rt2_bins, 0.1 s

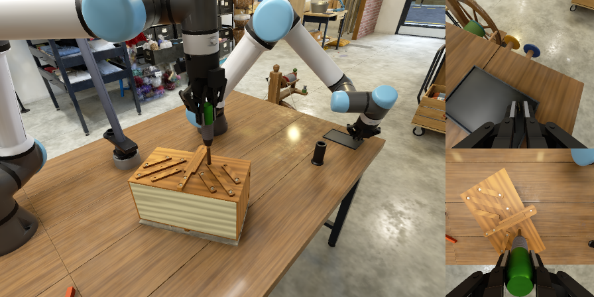R 426 67 336, 0 0 -100, 0 100 0, 31. L 621 753 32, -24 44 -87, 89 47 0, 10. Camera 854 -306 619, -58 58 -57, 72 70 -3

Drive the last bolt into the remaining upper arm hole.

0 128 128 128 128 128 128 192 128 128 128 128 128 128 193
